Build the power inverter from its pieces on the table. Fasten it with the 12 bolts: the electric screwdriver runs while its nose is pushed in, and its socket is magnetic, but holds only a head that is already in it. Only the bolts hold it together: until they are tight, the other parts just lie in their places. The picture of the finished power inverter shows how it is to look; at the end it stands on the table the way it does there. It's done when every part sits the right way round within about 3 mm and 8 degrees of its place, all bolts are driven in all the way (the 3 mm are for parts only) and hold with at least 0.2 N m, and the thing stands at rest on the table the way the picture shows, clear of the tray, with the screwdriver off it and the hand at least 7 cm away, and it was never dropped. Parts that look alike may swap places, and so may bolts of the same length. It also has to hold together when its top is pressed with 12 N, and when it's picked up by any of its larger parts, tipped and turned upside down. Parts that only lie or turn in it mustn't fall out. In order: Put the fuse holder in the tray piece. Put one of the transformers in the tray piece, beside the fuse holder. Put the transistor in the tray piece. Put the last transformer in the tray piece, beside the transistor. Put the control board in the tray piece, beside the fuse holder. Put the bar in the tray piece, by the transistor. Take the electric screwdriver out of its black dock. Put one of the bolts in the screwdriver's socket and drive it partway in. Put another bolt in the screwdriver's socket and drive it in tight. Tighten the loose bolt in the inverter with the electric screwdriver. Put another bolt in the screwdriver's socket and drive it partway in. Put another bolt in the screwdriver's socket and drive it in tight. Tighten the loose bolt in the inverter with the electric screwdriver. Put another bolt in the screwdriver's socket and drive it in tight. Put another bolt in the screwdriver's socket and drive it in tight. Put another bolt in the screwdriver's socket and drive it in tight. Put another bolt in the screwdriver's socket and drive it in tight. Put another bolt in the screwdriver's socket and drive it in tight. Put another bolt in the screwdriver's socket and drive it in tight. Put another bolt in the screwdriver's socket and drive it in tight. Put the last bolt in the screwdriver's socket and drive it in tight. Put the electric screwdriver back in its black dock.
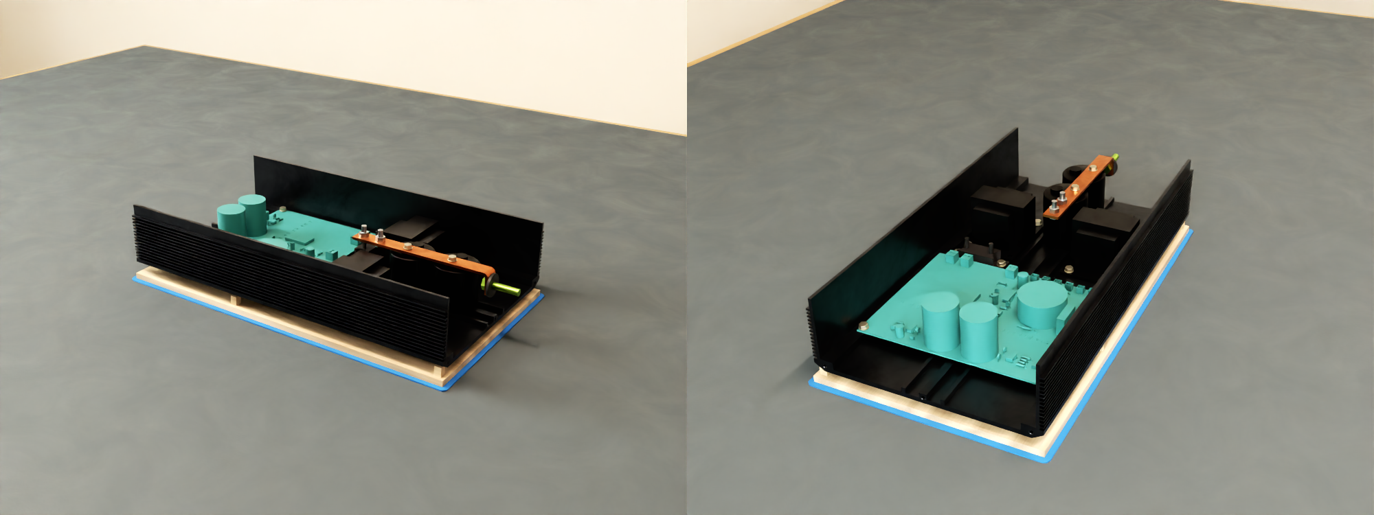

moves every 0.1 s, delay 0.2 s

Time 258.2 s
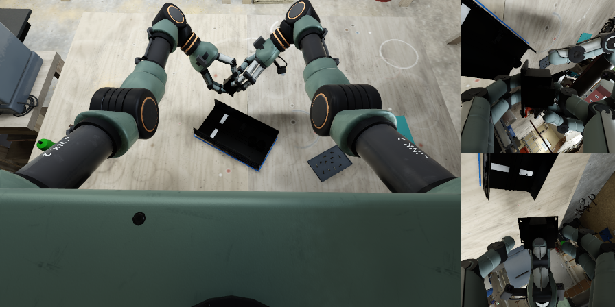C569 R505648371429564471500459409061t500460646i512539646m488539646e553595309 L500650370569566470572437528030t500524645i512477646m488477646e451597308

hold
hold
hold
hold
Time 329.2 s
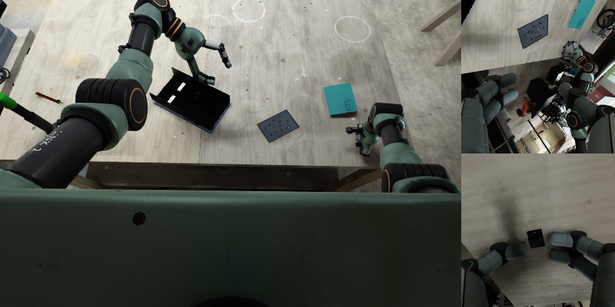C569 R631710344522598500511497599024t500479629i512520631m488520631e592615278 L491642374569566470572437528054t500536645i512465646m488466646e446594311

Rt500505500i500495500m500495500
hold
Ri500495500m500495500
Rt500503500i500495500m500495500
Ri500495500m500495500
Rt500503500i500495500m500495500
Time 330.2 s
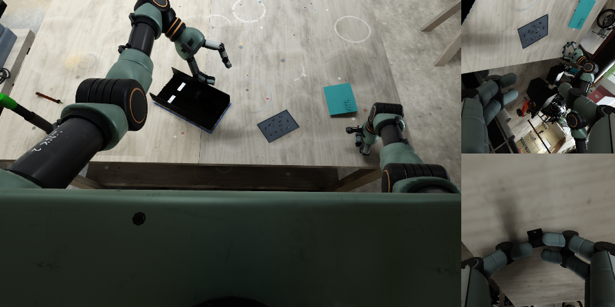C569 R631710344522598500512497599010t500484630i512513631m488509631e592615278 L491642374569566470572437528054t500536645i512465646m488466646e446594311

Rt500504499i500497499m500499499
Rt500505498i500496498
R499497499m500498499
hold
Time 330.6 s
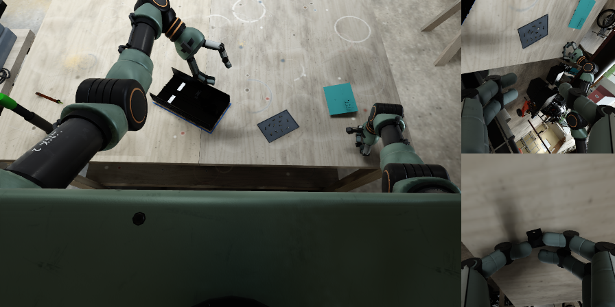C569 R631710344522598500511497599008t500485629i512513631m488507630e592615278 L491642374569566470572437528054t500536645i512465646m488466646e446594311

hold
hold
R499496499i500496499
R499493499t500504499
R500490499
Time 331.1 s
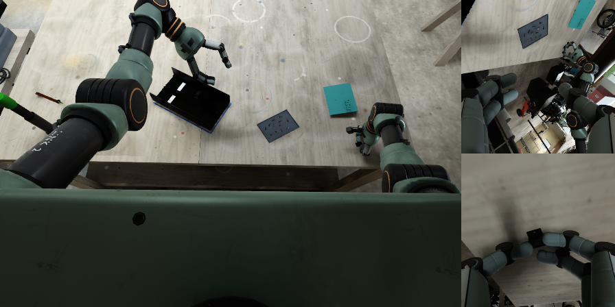C569 R631710344522598500511497599007t500485629i512513631m488505629e592615278 L491642374569566470572437528054t500536645i512465646m488466646e446594311

R500486498i500495498m500499500
R500482499
R500478499i500494497
R499478499
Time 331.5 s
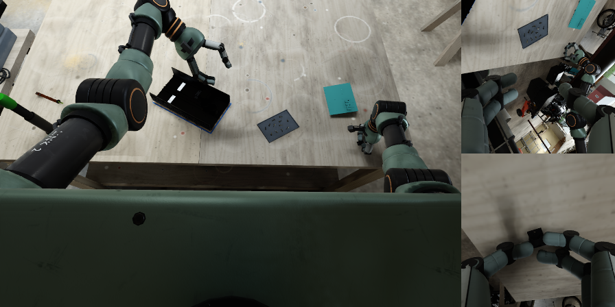C569 R631705344522598500511497599006t500486630i512514631m488505629e594616274 L491642374569566470572437528054t500536645i512465646m488466646e446594311

R499480499
R500485499
hold
hold
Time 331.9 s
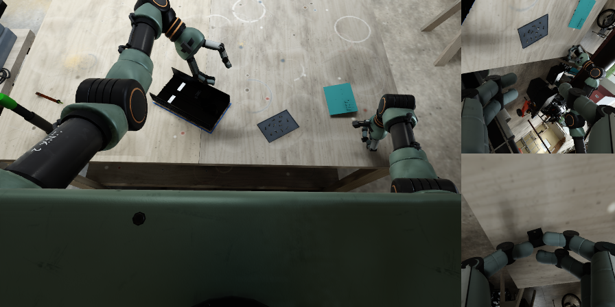C569 R631697344522598500511497599006t500486630i512513631m488504629e597617270 L491642374569566470572437528054t500536645i512465646m488466646e446594312

hold
hold
hold
R499498499
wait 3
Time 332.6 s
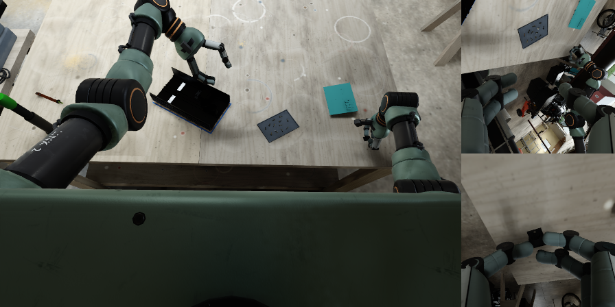C569 R631696344522598500512497599006t500486630i512513631m488504629e597617270 L491642374569566470572437528054t500536645i512465646m488466646e446594311

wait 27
R498499499500501500500
R496498499500503500500
R494498499501506501500
R491497500501508501500
R488497500501510502500
R486497501502512502500
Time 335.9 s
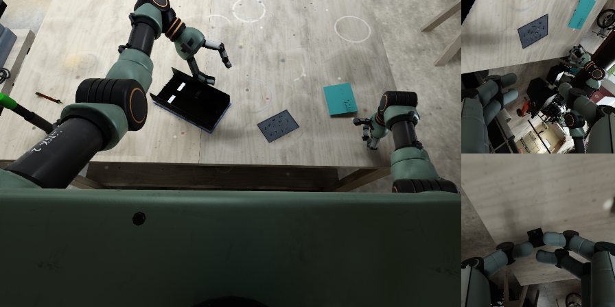C569 R630696344521598499518497598006t500486630i512513631m488504629e596617270 L491642374569566470572437528054t500536645i512465646m488466646e446594311

R485497500502513502500
R485497500501513502500
R485497500501514502500
R485497500501514502500
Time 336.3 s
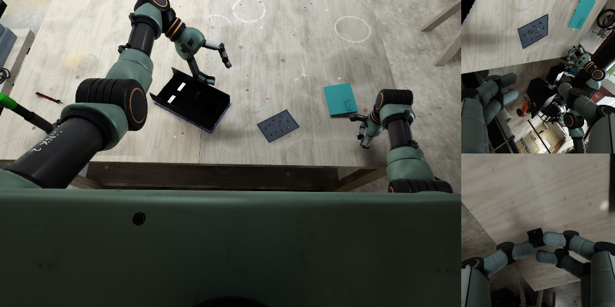C569 R624695345518598498535496593006t500486630i512513631m488504629e594618270 L491642374569566470572437528054t500536645i512465646m488466646e446594311

R485497500501513502500
R486497500501512501500
R486497500501513501500
R485497501501513502500
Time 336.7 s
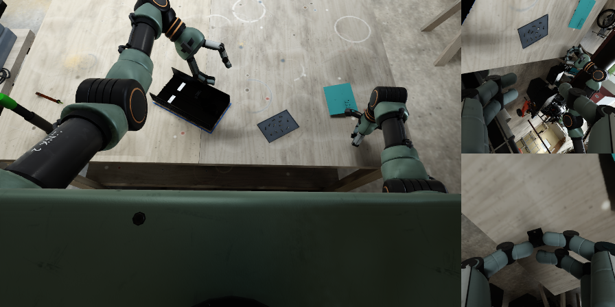C569 R618695345514599496554496584006t500486630i512513631m488504629e592619271 L491642374569566470572437528054t500536645i512465646m488466646e446594311

R485497502501513502500
R485497501501513501500
R485497501500513501500
R486498501500513502500
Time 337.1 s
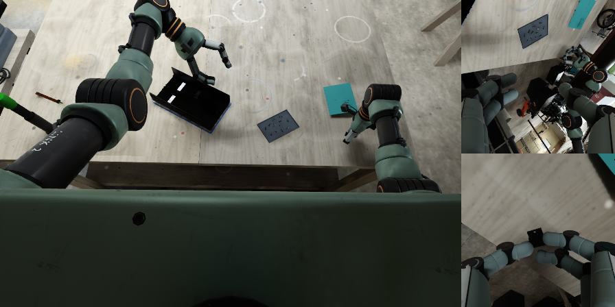C569 R612694346511599495569496572006t500486630i512513631m488504629e589620272 L491642374569566470572437528054t500536645i512465646m488466646e446594311

R486498501500513502500
R486497500500513501500
R486496501500513501500
R486497500500514501500
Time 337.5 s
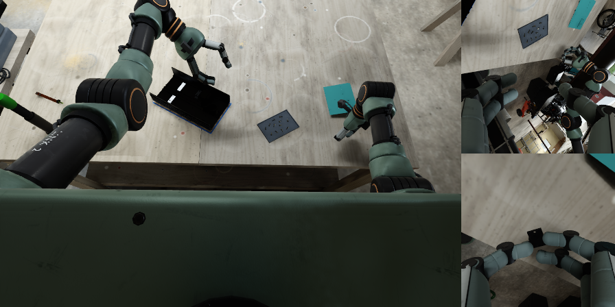C569 R605694347508599493582498557006t500486630i512513631m488504629e587620273 L491642374569566470572437528054t500536645i512465646m488466646e446594311

R486497501500513501500
R485497500500513501500
R485497500500513501500
R485498500499513501500
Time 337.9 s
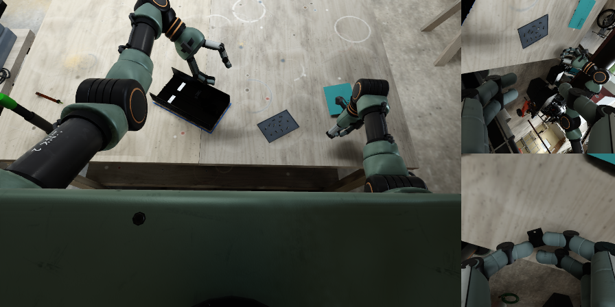C569 R599693347505600492592499539006t500486630i512513631m488504629e584621274 L491642374569566470572437528054t500536645i512465646m488466646e446594311

R485497501499513501500
R485497500499513500500
R485497500499513500500
R485497501499514501500
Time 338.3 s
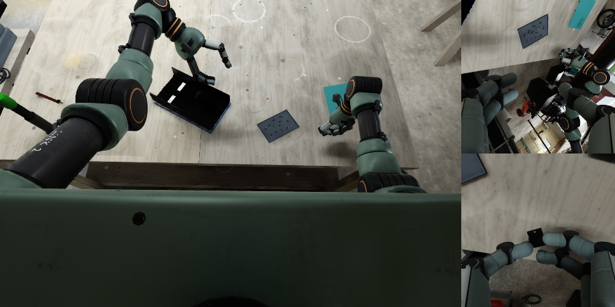C569 R593692348502599490598501520006t500486630i512513631m488504629e581621275 L491642374569566470572437528054t500536645i512465646m488466646e446594311

R485497501499514501500
R485497500499513501500
R486497500499512500500
R486497500499513500500
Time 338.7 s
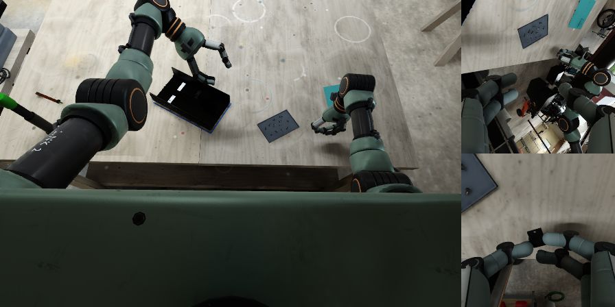C569 R587691348498599488600501499006t500486630i512513631m488504629e578622276 L491642374569566470572437528054t500536645i512465646m488466646e446594311

R485497501499514500500
R485498501498513500500
R485498501498513500500
R485497501498513500500
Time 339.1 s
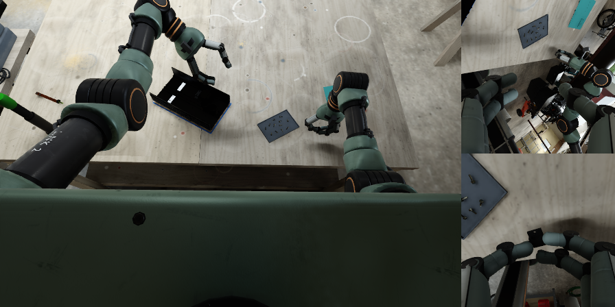C569 R580691349496599487598501480006t500486630i512513631m488504629e575622277 L491642374569566470572437528054t500536645i512465646m488466646e446594311

R486496501498513500500
R486497501498513500500
R485497501498513500500
R485497500498513500500
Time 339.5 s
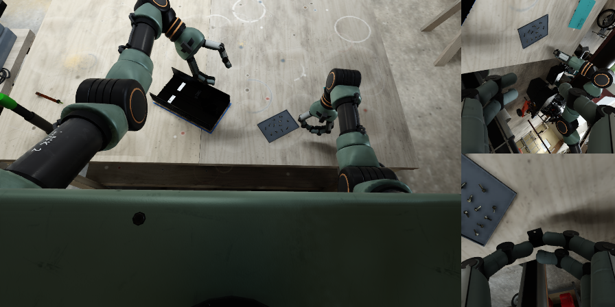C569 R574690349493599485592500461006t500486630i512513631m488504629e571621279 L491642374569566470572437528054t500536645i512465646m488466646e446594311

R485498500498513500500
R486498500498513500500
R486497500498513500500
R487497500498511500500
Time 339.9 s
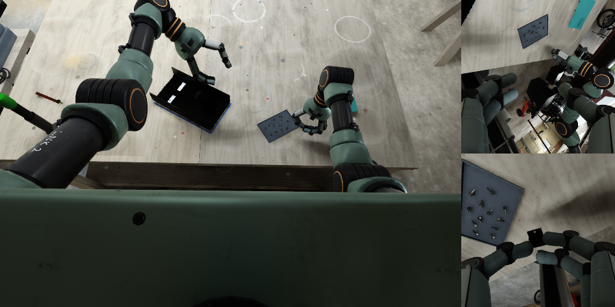C569 R568689350490598483582499443006t500486630i512513631m488504629e568621280 L491642374569566470572437528054t500536645i512465646m488466646e446594311

R490498500498509499500
R494498500499506499500
R496498500
R498498500500501500500
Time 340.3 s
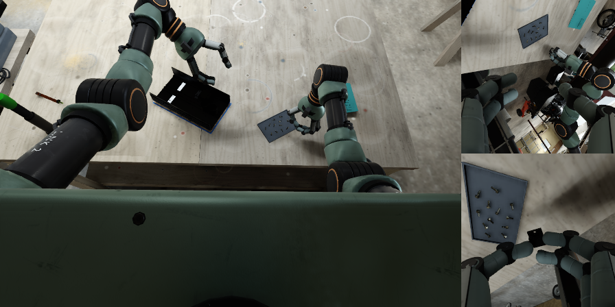C569 R563689350488598482572496431006t500486630i512513631m488504629e566621281 L491642374569566470572437528054t500536645i512465646m488466646e446594311

hold
hold
hold
hold
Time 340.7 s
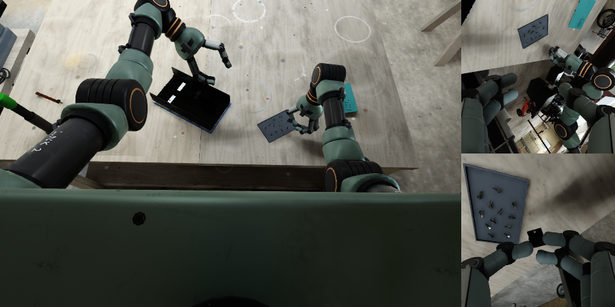C569 R562688351488598482571496430006t500486630i512513631m488504629e566621281 L491642374569566470572437528054t500536645i512465646m488466646e446594311

B501503500
B502511500
B504521500
B507531501
B509541501
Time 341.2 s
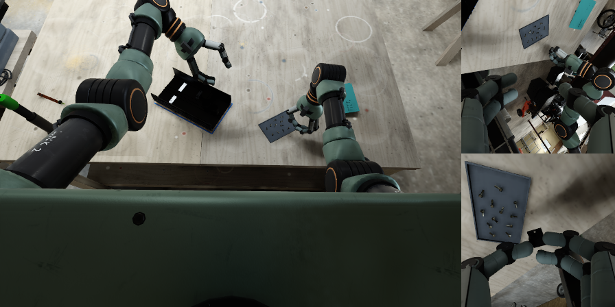C569 R561689351487598482571496430006t500486630i512513631m488504629e564621282 L490642374569566470572437528054t500536645i512465646m488466646e444594312

B510550501
B511555501
B513560502
B514563501
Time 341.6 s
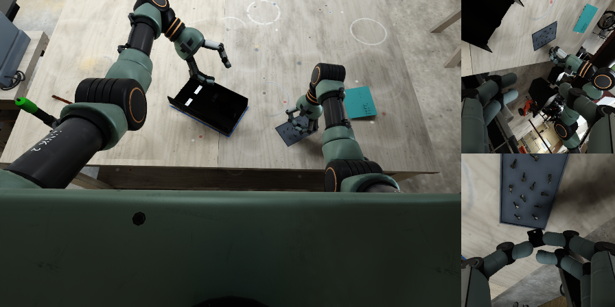C569 R562689351488598482571496430006t500486630i512513631m488504629e565621282 L490642374569566470572437528054t500536645i512465646m488466646e446594311

B514565501
B513566502
B513565502
B513562501
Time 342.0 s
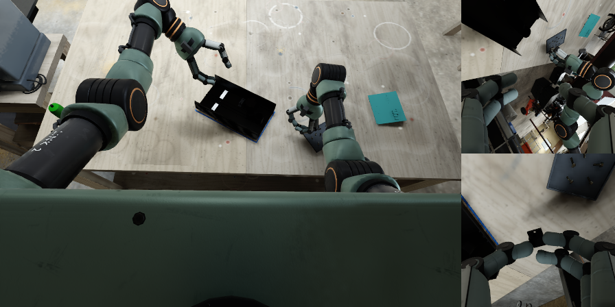C569 R562689350488598482571496430006t500486630i512513631m488504629e565621281 L491642374569566470572437528054t500536645i512465646m488466646e446594311

B512558501
B511553501
B510546501
B508537501
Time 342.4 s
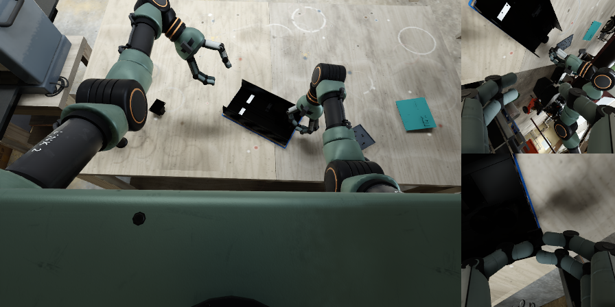C569 R563688350488598482571496430006t500486630i512513631m488504629e566621281 L491642374569565470572437528054t500536645i512465646m488466646e447594311

B506528501
B504519501
B502509500
hold
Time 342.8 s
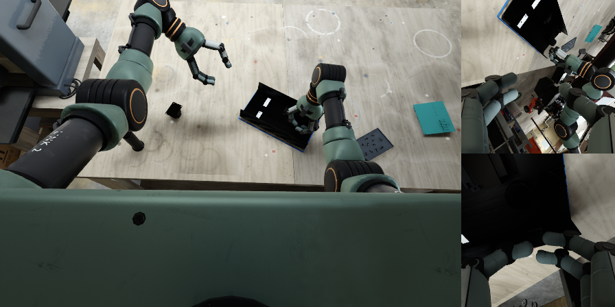C569 R563688350488598482571496430006t500486630i512513631m488504629e567621281 L491642374570565470572436528054t500536645i512465646m488466646e448594311

hold
hold
hold
hold
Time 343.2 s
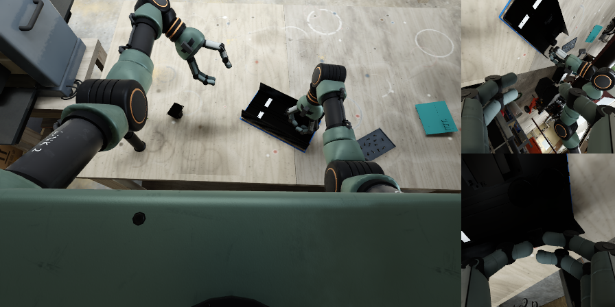C569 R562689351488598482571496430006t500486630i512513631m488504629e565621282 L490642374569566470572437528054t500536645i512465646m488466646e445594311

hold
hold
hold
hold
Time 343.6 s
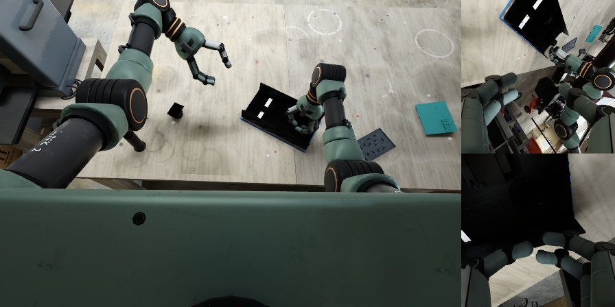C569 R562688351488598482571496430006t500486630i512513631m488504629e566621281 L491642374569566470572437528054t500536645i512465646m488466646e447594311

hold
hold
hold
hold
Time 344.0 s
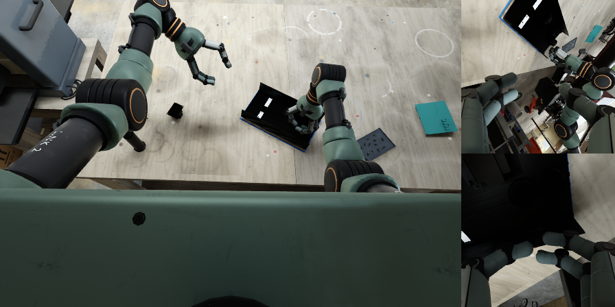C569 R562689351488598482571496430006t500486630i512513631m488504629e566621281 L491642374569566470572437528054t500536645i512465646m488466646e446594311

hold
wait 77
R501501499
R504505498
R507512497500501500500
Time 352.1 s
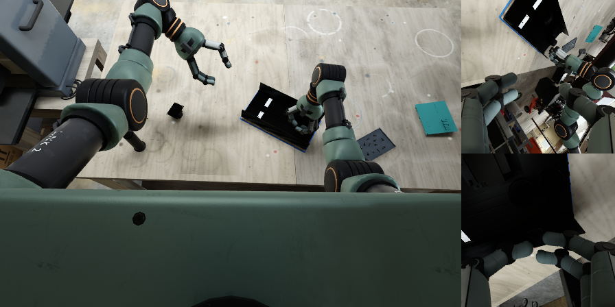C569 R562689351488598482571496430006t500486630i512513631m488504629e566621282 L491642374569566470572437528054t500536645i512465646m488466646e446594311

R508519496
R506523497
R503524498
R501520498
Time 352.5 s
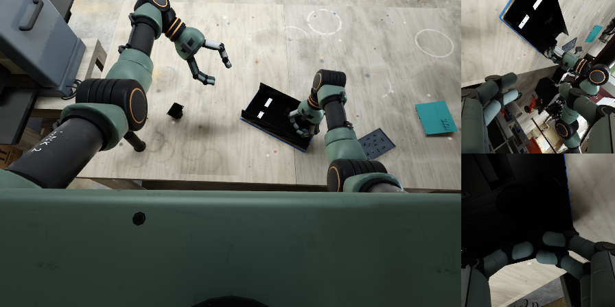C569 R565697350488598482571496430006t500486630i512513631m488504629e567620283 L491642374569566470572437528054t500536645i512465646m488466646e446594311

R500515499
R500510499
R500505499i500494496
hold
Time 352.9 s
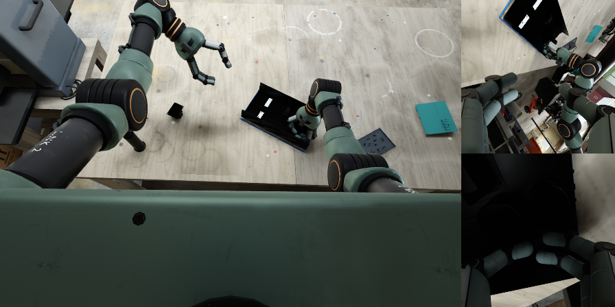C569 R566704350488598482571496430006t500486630i512513631m488504629e567618285 L491642374569566470572437528054t500536645i512465646m488466646e446594311

Ri500494497
hold
hold
hold
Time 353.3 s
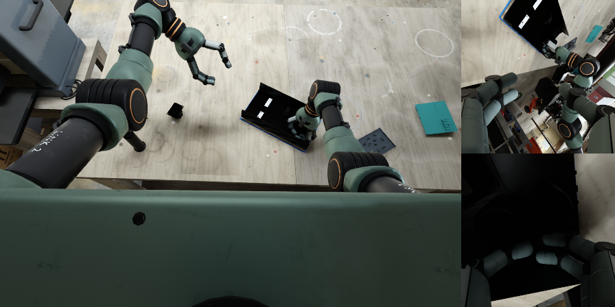C569 R566705350488598482571496430006t500485630i512513631m488504629e567618286 L491642374569566470572437528054t500536645i512465646m488466646e446594311

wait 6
R500499499500500501500
hold
hold
hold
hold
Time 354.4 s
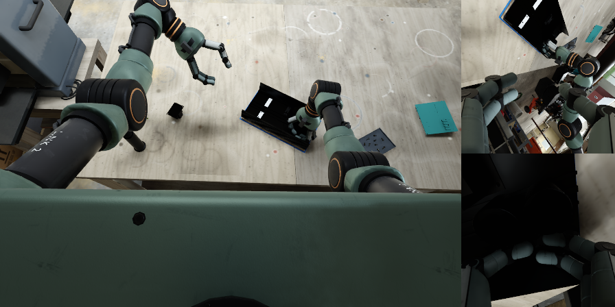C569 R566705350487597482571497430006t500485630i512513631m488504629e567618286 L491642374569566470572437528054t500536645i512465646m488466646e446594311

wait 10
R499500499
R499503499
hold
R500500499
hold
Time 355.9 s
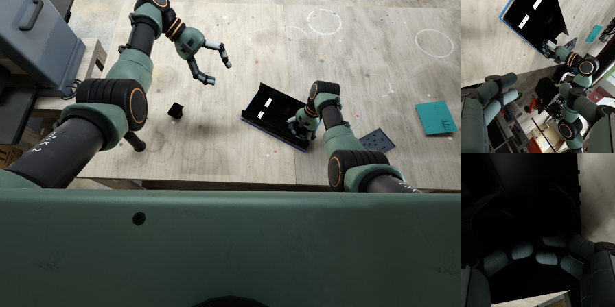C569 R566706350487597482571496430006t500485630i512513631m488504629e567618287 L491642374569566470572437528054t500536645i512465646m488466646e446594311

R500499499
hold
hold
Rt500503498i500496498
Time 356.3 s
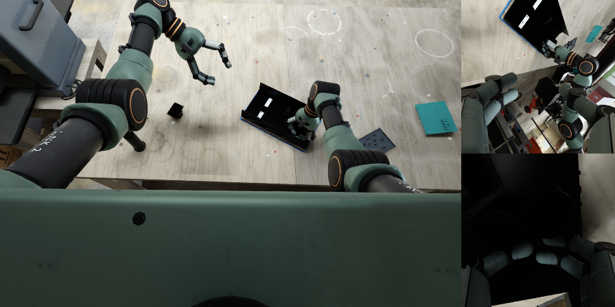C569 R566706350487598482571497430006t500485630i512513631m488504629e567618287 L491642374569566470572437528054t500536645i512465646m488466646e446594311

Rt500501499i500499499
Rt500499500i500501500m500501500
Rt500497500i500502500m500503500
Rt500496500i500504500m500504500
Rt500495500i500505500m500507500
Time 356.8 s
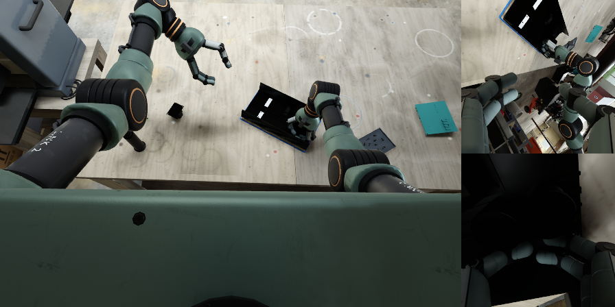C569 R566706350487598482571497430008t500484630i512514631m488505629e567618287 L491642374569566470572437528054t500536645i512465646m488466646e446594311

Rm500511501
Ri500502500
hold
Rt500501500m500503501
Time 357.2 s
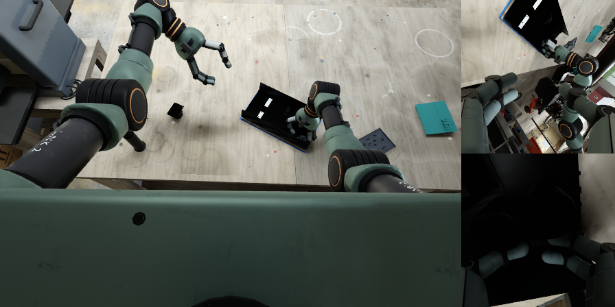C569 R566706350487597482571496430020t500480630i512519631m488515630e567618287 L491642374569566470572437528054t500536645i512465646m488466646e446594311

R499498499t500501500
R499494499
R499488498
R500478498
R500470499
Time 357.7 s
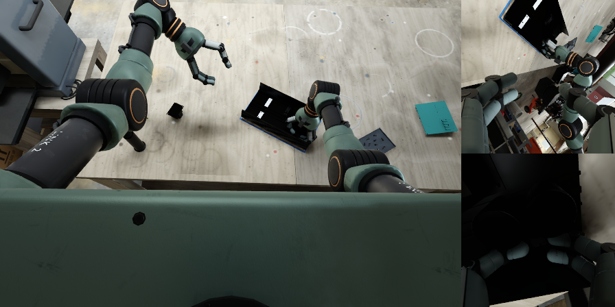C569 R565705350487598482571497430021t500481630i512519631m488518631e567618285 L491642374569566470572437528054t500536645i512465646m488466646e446594311

R500466500
R500467500
R499479499
R499493499
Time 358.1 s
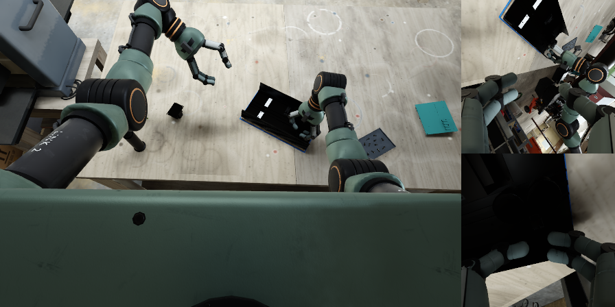C569 R566692350487598483571497430021t500481630i512519631m488518631e568621281 L491642374569566470572437528054t500536645i512465646m488466646e446594311

hold
hold
hold
hold
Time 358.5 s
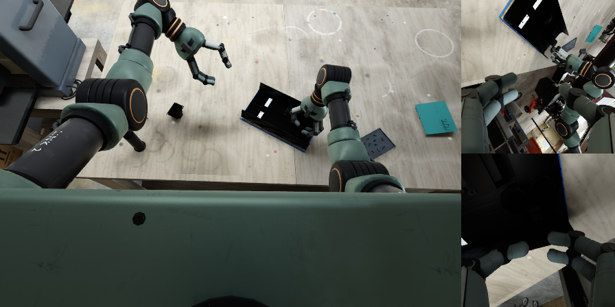C569 R565689350487598482571497430021t500481630i512519631m488518631e568621281 L491642374569566470572437528054t500536645i512465646m488466646e446594311

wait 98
R500498499 L499499498t500504500i500496500m500496500
R500492499 L495502497502501501500t500505500i500495500m500494500
R500485499 L489506497504501503500m500495500
R499477499 L480512495507502506500
R499472499 L471519494510504508500
